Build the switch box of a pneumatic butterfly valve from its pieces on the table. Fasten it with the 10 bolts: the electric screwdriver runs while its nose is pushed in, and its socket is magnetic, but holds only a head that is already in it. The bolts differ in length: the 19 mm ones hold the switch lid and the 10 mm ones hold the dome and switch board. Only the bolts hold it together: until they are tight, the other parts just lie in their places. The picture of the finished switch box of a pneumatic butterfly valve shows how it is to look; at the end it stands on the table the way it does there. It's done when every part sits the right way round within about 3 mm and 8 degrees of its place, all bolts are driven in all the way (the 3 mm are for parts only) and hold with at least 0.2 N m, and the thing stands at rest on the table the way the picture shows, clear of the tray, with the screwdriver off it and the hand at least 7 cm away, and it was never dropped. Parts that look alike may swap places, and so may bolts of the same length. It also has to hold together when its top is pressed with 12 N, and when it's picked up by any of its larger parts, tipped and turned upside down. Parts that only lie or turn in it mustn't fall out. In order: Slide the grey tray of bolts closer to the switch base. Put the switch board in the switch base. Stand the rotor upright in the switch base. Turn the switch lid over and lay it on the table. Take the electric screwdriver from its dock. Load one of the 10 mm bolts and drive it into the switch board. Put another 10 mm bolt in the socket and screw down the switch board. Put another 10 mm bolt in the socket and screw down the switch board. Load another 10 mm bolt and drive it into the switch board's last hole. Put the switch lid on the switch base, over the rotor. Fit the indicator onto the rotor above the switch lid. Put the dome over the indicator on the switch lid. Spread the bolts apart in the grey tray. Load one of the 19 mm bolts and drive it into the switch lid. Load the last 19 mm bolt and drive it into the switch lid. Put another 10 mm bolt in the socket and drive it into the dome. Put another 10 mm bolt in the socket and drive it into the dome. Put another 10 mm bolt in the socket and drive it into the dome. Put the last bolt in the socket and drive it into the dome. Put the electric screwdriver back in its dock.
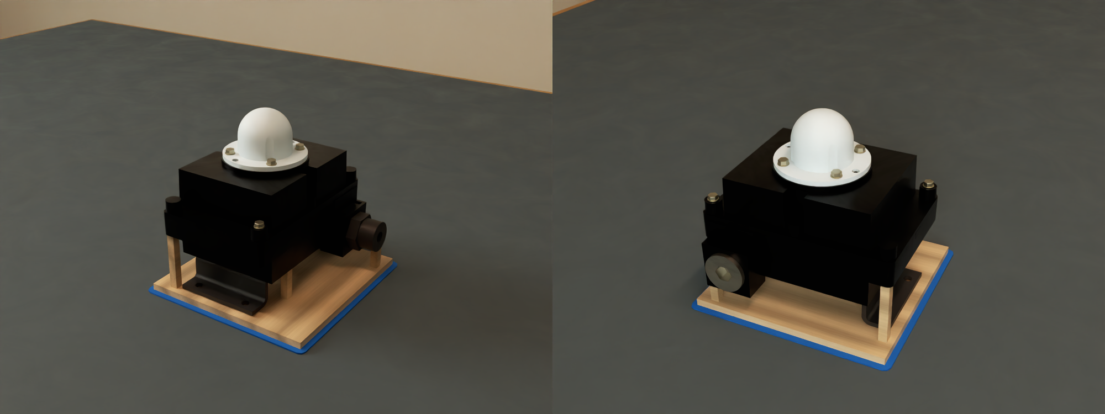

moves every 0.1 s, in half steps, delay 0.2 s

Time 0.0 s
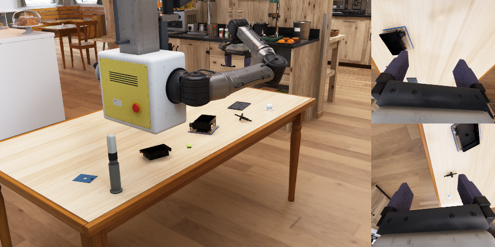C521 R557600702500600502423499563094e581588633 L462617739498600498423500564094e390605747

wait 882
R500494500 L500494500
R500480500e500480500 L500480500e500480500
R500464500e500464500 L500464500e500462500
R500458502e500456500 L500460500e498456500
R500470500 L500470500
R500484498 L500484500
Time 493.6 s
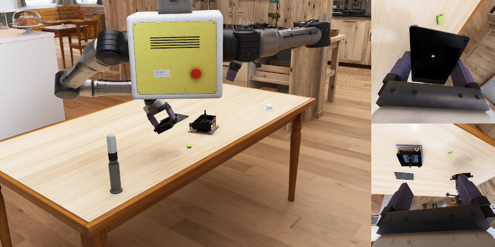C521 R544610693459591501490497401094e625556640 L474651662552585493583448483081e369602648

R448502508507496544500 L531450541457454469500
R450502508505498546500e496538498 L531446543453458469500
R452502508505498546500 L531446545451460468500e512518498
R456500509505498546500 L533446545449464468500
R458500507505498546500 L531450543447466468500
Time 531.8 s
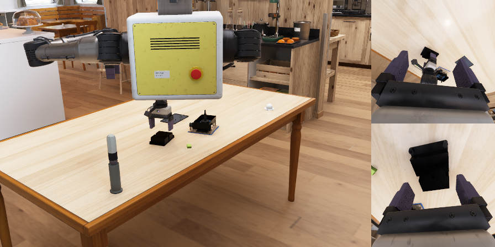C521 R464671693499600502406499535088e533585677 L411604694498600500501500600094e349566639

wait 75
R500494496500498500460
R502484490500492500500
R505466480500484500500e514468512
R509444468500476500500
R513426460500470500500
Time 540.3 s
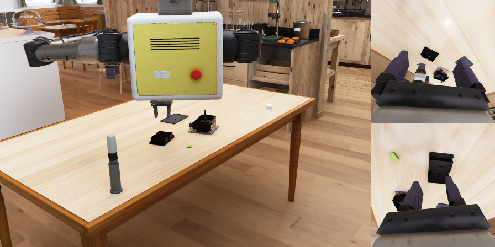C521 R468650680498600502400498504048e540570681 L411604694498600500501500600094e349566639

R510418448500464500500
R508422452500466500500e510442500
R507436462500472500500 Le500500500
R505454472498480500500
R503472484498490500500
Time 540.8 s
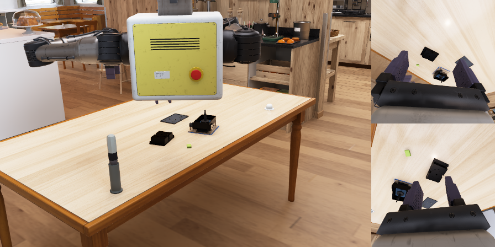C521 R470628668498600502404499471048e544552682 L411605694498600500501500600094e349567639

R502492492
hold
R500500500
hold
hold
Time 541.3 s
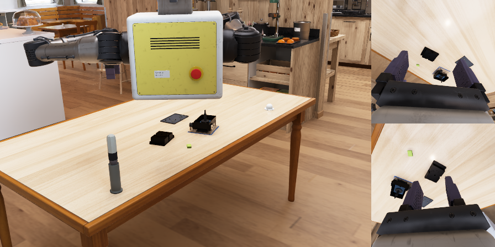C521 R471624665498600501406498467048e544549682 L411604694498600500501500600094e349566639

hold
B500500504
B499499512
B498497521
B497496530
B496495538
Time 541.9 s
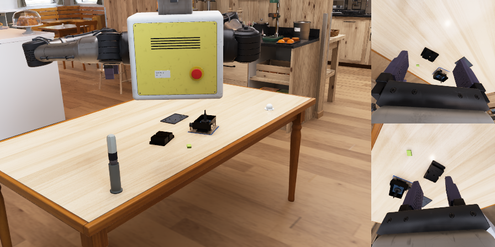C521 R469624665498600501406498465048e543549683 L409604693498600500499500600094e348566637

B495494546
B494493553
B493493560
B491492567
B490492572
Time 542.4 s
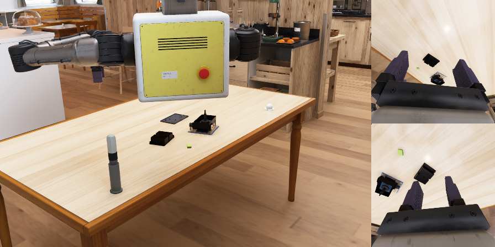C521 R459624659498600500413498451048e531549687 L396604676498600500484500599094e344566615

B489491577
B488491581
B487492584
B486493586
B485493588
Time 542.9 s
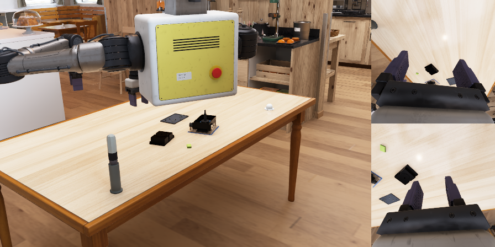C521 R444624643498600500429498430048e506549689 L378604643498600499458500591094e345566571

B484494589
B484495588
B485496586
B485497584
B485498581
